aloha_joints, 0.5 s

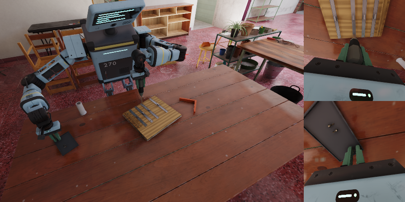R joints 58 67 -38 91 -109 86 11, 463 -502 18, 0 0 -100, 6 -100 0, 11. L joints 114 29 -80 118 91 -99 89, 406 85 198, -1 -1 -100, 1 -100 1, 34. Torso joints 400. Base. Camera 1179 -157 766, -70 29 -66, 40 91 -3
[1.982, 0.510, -1.389, 2.059, 1.597, -1.723, 1.554, 0.31, 1.017, 1.177, -0.664, 1.587, -1.906, 1.493, 0.198, 0.10, 0.400, 0.000, 0.000, 0.000]

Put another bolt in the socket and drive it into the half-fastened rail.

[1.861, 0.485, -1.268, 2.059, 1.532, -1.830, 1.553, 0.00, 1.009, 1.175, -0.670, 1.586, -1.916, 1.484, 0.201, 0.06, 0.402, 0.000, 0.000, 0.000]
